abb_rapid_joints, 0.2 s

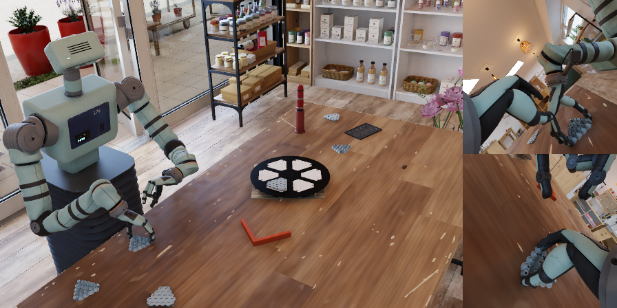R joints 22 15 -13 119 47 -106 41, 478 -145 12, 1 1 -100, 95 33 1, 65, tips 11 1 104, 18 75 105, 3 82 105. L joints 42 15 -25 92 112 -65 -42, 474 -84 115, 1 -72 -69, -1 69 -72, 18, tips 12 -18 104, 13 -61 105, 5 -36 63. Torso joints 185. Base. Camera 1534 -944 1007, -55 69 -48, 80 59 -7
T_ROB_R: MoveAbsJ [22.1,14.7,-12.7,119.5,47.5,-105.7,41.3], vmax, fine, tool0;
T_ROB_R: g_MoveTo 64.8;
T_ROB_R: Set_thumb [11.3,0.9,104.4];
T_ROB_R: Set_index [18.0,74.7,105.5];
T_ROB_R: Set_middle [2.8,81.8,104.8];
T_ROB_L: MoveAbsJ [41.9,15.0,-25.3,91.8,111.8,-65.1,-42.1], vmax, fine, tool0;
T_ROB_L: g_MoveTo 17.7;
T_ROB_L: Set_thumb [12.4,-18.1,104.4];
T_ROB_L: Set_index [12.5,-60.6,105.2];
T_ROB_L: Set_middle [5.0,-36.2,62.6];
Set_torso [184.9];
Set_base [0.0,0.0,0.0];

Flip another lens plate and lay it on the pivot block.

T_ROB_R: MoveAbsJ [21.4,12.4,-14.3,120.0,40.5,-106.9,48.0], vmax, fine, tool0;
T_ROB_R: g_MoveTo 50.2;
T_ROB_R: Set_thumb [15.3,7.5,105.2];
T_ROB_R: Set_index [17.7,74.3,105.6];
T_ROB_R: Set_middle [3.7,77.6,104.9];
T_ROB_L: MoveAbsJ [42.0,15.0,-25.3,91.9,111.8,-65.0,-42.0], vmax, fine, tool0;
T_ROB_L: g_MoveTo 17.9;
T_ROB_L: Set_thumb [12.5,-17.7,104.8];
T_ROB_L: Set_index [12.3,-60.8,105.2];
T_ROB_L: Set_middle [4.9,-36.2,62.7];
Set_base [-0.1,-0.1,0.0];
